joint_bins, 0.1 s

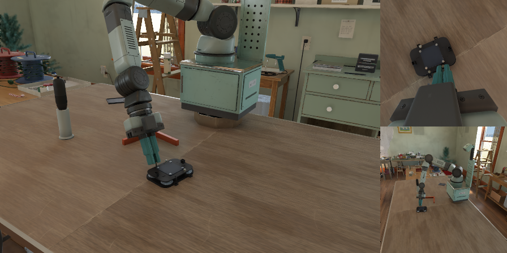R joints 34 67 35 111 -13 5 -74, 468 34 35, 19 47 -86, 92 -38 0, 6. Camera 1023 478 414, -80 -48 -37, -52 85 3

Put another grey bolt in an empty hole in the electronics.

128 128 128 128 128 128 128 0
